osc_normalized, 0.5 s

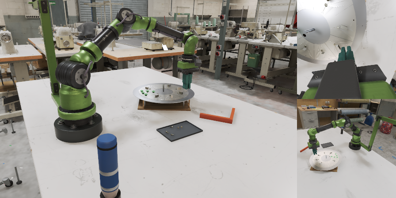R 534 10 88, 0 0 -100, 100 -7 0, 6. Camera -172 -743 401, 51 79 -35, 84 -54 1

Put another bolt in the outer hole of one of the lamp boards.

[0.005, -0.006, -0.093, 0.000, 0.000, 0.000, 1.00]
